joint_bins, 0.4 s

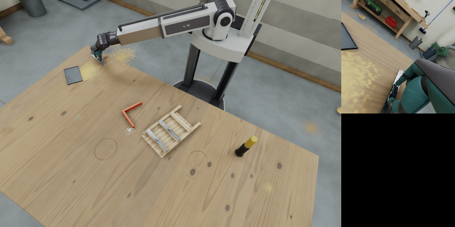R joints 54 75 235 -36 -52 64, 442 -680 16, 0 -3 -100, -20 -98 3, 15, tips 15 24 122, 15 71 123, 6 36 87, -9 31 79, -18 32 70. Torso joints 660. Base. Camera 1120 234 943, -50 -21 -84, -50 86 7

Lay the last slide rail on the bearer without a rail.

128 128 128 128 128 128 23 128 132 128 128 122 127 128 128 128 128 128 128 128 128 128 128 128 128 128
